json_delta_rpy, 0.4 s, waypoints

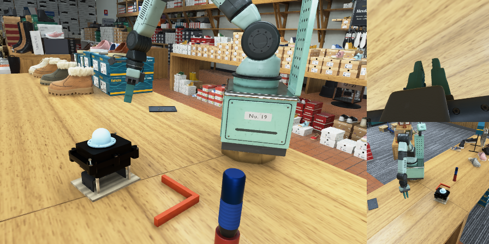R 480 -68 140, 19 11 -98, -38 92 3, 15. Camera 81 870 389, 17 -93 -32, -98 -19 4

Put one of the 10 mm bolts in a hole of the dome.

{"arm": {"position": {"x": -4.3, "y": -164.2, "z": -30.1}, "rotation": {"roll": -7.5, "pitch": 12.0, "yaw": 6.4}}}
